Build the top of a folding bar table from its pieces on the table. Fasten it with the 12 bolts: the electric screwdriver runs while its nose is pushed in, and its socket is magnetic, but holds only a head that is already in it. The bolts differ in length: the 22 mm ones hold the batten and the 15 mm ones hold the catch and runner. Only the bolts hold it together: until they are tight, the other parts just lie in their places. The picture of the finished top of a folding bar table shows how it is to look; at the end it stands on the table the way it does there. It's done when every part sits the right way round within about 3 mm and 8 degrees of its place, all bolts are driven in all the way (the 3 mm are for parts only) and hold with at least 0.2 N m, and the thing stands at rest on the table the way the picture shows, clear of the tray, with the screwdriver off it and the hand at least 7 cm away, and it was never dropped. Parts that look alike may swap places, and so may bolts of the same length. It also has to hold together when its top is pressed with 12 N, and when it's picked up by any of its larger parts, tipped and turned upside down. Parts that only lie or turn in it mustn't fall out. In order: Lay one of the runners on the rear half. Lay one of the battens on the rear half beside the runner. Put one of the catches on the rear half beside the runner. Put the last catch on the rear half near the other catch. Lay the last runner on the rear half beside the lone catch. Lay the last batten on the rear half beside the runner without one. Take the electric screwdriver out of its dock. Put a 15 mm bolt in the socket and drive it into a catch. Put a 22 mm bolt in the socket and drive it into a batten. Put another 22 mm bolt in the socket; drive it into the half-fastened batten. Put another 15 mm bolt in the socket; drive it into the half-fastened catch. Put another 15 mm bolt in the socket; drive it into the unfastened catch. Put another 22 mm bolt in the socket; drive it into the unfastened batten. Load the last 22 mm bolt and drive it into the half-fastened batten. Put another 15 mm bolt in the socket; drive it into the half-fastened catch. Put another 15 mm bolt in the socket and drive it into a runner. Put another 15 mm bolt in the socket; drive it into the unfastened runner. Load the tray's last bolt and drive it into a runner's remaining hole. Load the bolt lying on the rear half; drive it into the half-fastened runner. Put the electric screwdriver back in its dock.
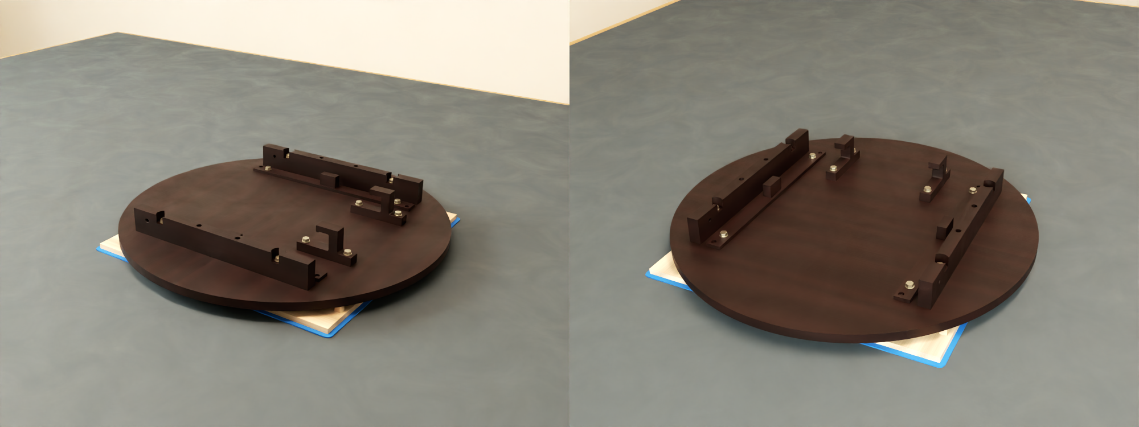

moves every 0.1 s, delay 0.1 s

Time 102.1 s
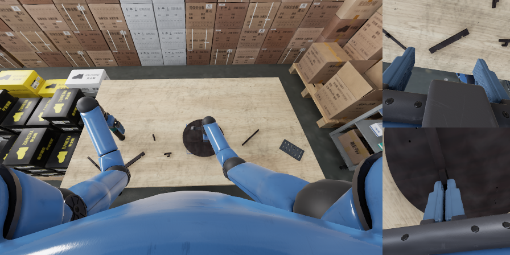C560 R523730359501600501497499600007e542641287 L393676346500600501600500502094e428643278

hold
hold
R500500500
hold
hold
hold
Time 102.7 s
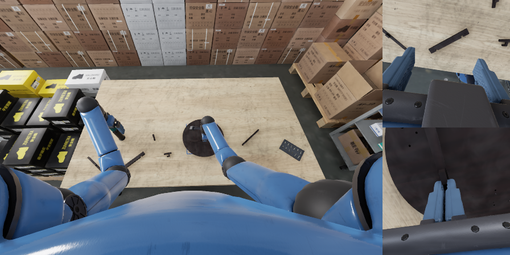C560 R522730359500600501497499600007e542641287 L393676346500600501600500502094e428643278

hold
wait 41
R500500498
R501500495500501500500
R501501491499502500500
R501503487499502500500
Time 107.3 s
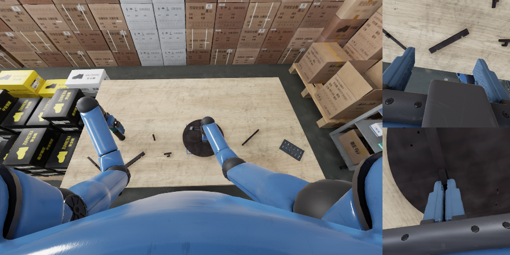C560 R523730358500600501498499600007e542641286 L393676346500600501600500502094e428643278

R501506484499502500500
R501509486500502500500
R500512491
R500514496
R500512499
